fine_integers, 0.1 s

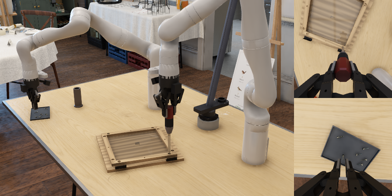R 611 -633 51, 0 0 -100, -8 100 0, 12. L 329 128 214, 0 2 -100, -100 -4 0, 32. Camera 1166 1222 821, -52 -77 -37, -83 56 -2
61054,-63325,5103,1322,-31381,-5,1186,32870,12782,21406,-22538,21697,129,3215

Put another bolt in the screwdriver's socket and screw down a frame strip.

61020,-63227,4148,1321,-31381,-8,1485,32975,12769,21044,-22528,21701,173,2233
